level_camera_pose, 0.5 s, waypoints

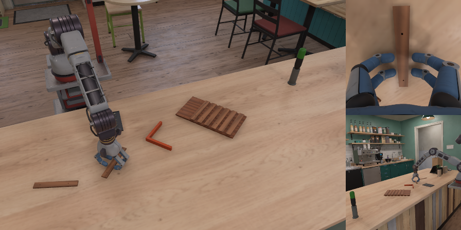R -255 927 746, 0 100 0, 94 0 -35, 32, tips 19 -24 130, 18 24 131, -18 24 131, -18 -24 131. Base. Camera 928, 0 66 75, 100 0 0
R436732436500600500594500465032t500500500i500500500m500500500r500500500 B500500500

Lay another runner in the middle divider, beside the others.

R436733436500600500594500465030t500501500i500497500m500497500r500503500
